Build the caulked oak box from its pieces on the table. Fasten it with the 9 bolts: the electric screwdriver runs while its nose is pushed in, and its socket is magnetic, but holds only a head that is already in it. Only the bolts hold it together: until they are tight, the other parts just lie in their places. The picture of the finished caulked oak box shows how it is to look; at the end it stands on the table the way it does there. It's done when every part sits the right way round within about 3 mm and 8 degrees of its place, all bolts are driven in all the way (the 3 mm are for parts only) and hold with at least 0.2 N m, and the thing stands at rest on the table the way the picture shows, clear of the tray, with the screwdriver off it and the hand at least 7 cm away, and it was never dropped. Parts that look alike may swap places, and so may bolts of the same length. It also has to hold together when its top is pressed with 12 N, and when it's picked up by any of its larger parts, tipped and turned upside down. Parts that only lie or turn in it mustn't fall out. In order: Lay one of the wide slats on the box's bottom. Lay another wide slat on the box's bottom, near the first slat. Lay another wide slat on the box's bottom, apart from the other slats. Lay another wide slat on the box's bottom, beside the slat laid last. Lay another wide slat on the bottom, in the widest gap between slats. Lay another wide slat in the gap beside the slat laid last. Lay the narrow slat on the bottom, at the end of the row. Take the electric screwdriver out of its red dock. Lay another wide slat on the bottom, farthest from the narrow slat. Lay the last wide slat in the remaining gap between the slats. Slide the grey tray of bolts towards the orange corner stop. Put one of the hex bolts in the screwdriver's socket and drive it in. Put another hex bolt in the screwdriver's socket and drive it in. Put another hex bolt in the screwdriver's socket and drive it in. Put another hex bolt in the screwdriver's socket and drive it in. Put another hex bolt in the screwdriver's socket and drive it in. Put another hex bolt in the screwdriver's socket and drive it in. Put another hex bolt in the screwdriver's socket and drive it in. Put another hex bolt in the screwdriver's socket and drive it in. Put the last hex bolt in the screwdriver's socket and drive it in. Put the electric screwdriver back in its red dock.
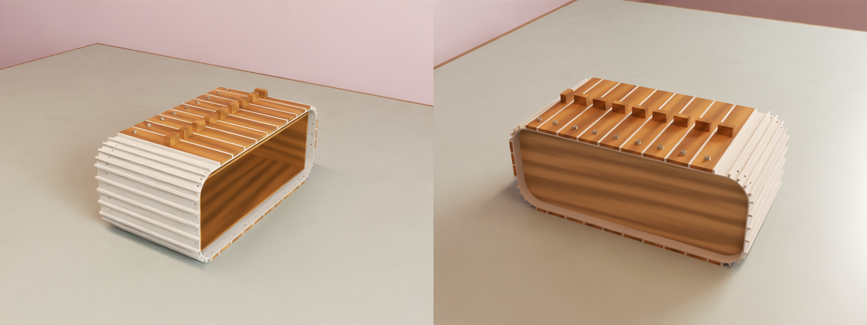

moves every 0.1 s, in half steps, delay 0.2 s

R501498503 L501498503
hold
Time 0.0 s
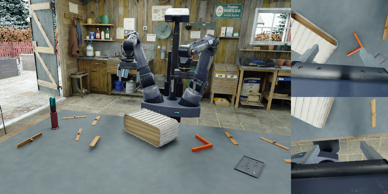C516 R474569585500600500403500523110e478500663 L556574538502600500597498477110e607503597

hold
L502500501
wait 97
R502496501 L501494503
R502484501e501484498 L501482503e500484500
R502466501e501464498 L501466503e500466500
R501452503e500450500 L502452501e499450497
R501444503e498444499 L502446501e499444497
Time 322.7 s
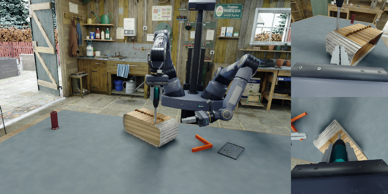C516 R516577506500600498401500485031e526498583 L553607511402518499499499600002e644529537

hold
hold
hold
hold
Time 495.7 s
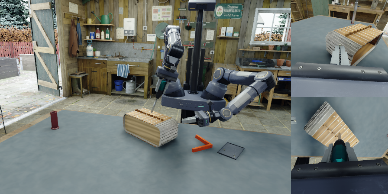C516 R524568519472596508405474485031e543490590 L553608510402518498498499600002e671552536

R598484464489498471500
R587492470491498476500
R565502479492500483500
R543510489495500491500
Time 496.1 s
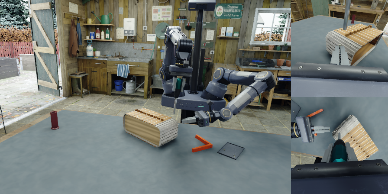C516 R546564511494600501401494486031e544491588 L553608510402518498498499600002e671552536

R521512497
R506508501
L499498502
hold
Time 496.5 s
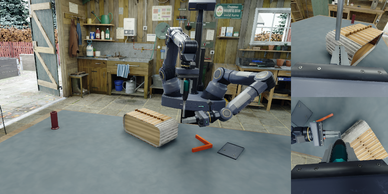C516 R554567508500600498401499486031e546493587 L553608510402518498498499600002e671552536

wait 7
L499498502498500499500
L504494497487500499500
L507490490476500500500
L505488489471500500500
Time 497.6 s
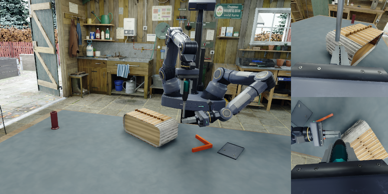C516 R554567508500600498401499486031e546493587 L553608510402519498498500600002e671552536

L503486495476502500500
L501486498485500500500
L500488500
hold
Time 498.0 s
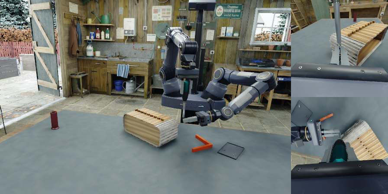C516 R554567508500600498401499486031e546493587 L554605508402518495498518598002e674553537

L500494500
L499494497
R500500504500498500500 L499494497504500502500
R500500504500484500500 L499496502513500501500
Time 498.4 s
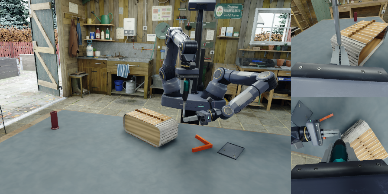C516 R554567508500600498401500486031e546493587 L554604507402519494498520598002e674552537

R502500505502464501500 L500496504522500501500
R500502504502444501500e493506492 L499496506523500502500
R498502504502426501500 L499498506522500501500
R498498504502416501500 L502500505515500500500
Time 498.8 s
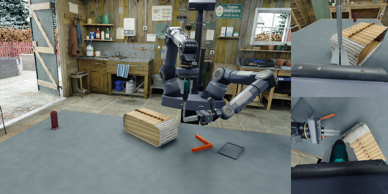C516 R554567508500600497404499473031e545492587 L554604507402519496498511599001e673550537

R498496504500414500500
R498498504500412500500 L501498503502500501500
R498498504502412501500
R499498502500422500500 L499500502
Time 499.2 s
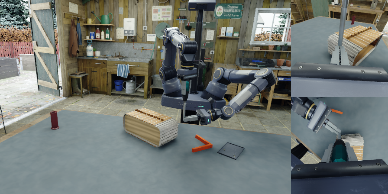C516 R554567508502600498435500424031e541493586 L554604508402518498498500600001e671548537

R499496502500438500500
R500496504499490502500
R501496503499548502500
R501496503502582501500
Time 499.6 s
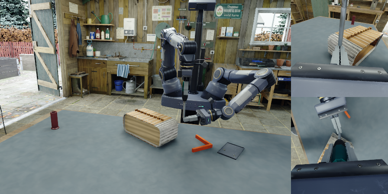C516 R555567508503600499487500401031e537495584 L554604508402518498498500600002e671548537

R499496502502594501500
R499496502500598500500e531496505
R498496504500598500500
R501496503500594500500
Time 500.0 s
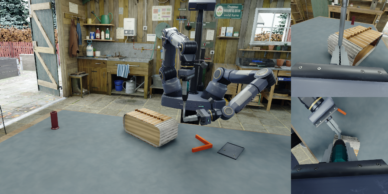C516 R554567508502600499441500419031e540494585 L554604508402518498498500600002e671548537

R501496503500584500500 L499498502
R499496502500556500500 L499496502
R499496502500522500500 L499494502
hold
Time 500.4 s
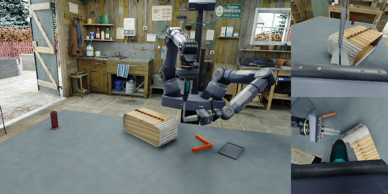C516 R554567508500600498403500476031e546493587 L554604508402518498498500600001e671548537

hold
R498498504500500500500
hold
hold
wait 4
